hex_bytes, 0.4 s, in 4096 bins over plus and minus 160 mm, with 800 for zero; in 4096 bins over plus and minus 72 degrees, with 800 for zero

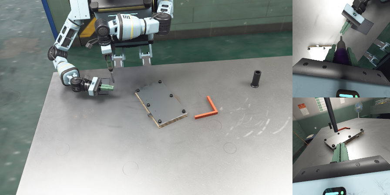R -290 1184 1265, 98 7 -16, -16 0 -99, 2. L -273 989 1264, 0 100 0, -19 0 98, 34. Base. Camera 1287, -5 71 70, 100 8 0

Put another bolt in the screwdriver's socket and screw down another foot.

800800800800800800F3F82D80B865800800800FF4800800800
